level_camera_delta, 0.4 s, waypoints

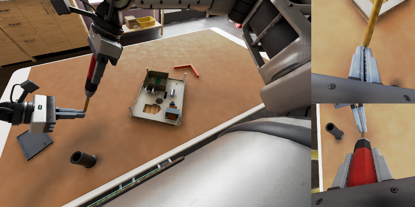R -183 214 257, -51 81 -29, -50 0 87, 31. L -277 347 203, 63 68 36, 50 0 -87, 2. Base. Head -25 54. Camera 1249, 0 81 59, 100 0 0

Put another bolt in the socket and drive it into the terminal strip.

R500499500500500500469 L506492503500500500498 B500500500 E501500
